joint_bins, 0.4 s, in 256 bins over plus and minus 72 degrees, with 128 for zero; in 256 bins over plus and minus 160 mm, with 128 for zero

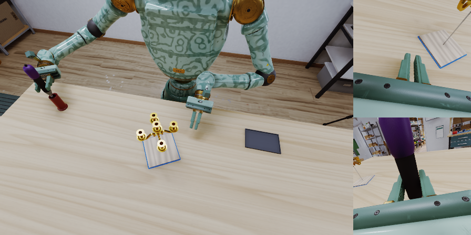R joints -14 47 32 78 -54 70 -118, 434 -541 152, 87 49 0, 49 -87 1, 29. L joints 19 36 -61 130 -5 -87 -87, 428 123 59, 86 -8 -49, -10 -100 0, 10. Torso joints 283. Base. Camera 827 130 690, -56 -12 -82, -21 98 0

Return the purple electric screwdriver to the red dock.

129 127 126 126 128 129 126 3 128 128 128 128 128 128 128 23 128 128 128 128
